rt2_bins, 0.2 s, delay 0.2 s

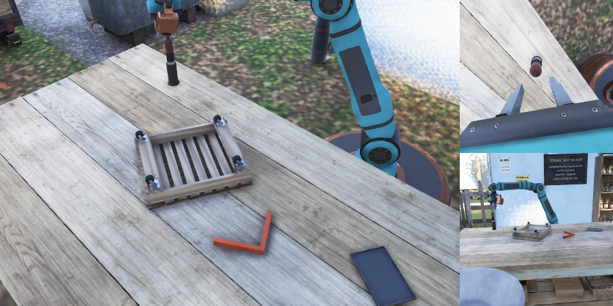R 442 -727 226, -4 -7 -100, -88 47 0, 52. Base. Camera 1260 389 889, -52 -52 -68, -69 72 -1

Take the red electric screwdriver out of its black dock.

0 126 126 126 132 125 128 135 128 128 128
